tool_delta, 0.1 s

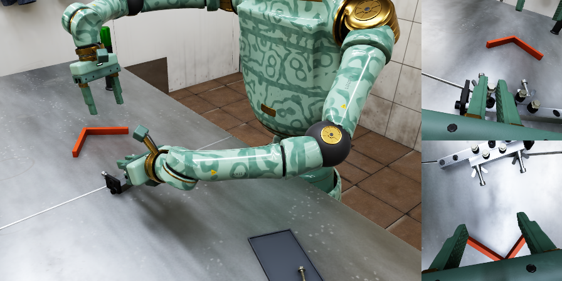R -269 468 966, 19 97 -16, -68 1 -74, 70. L -199 541 808, -69 36 63, 68 0 74, 13. Base. Camera 613, 0 51 86, 100 0 0

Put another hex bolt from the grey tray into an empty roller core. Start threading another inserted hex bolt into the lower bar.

R500500500 L497503502500500500494 B500500500
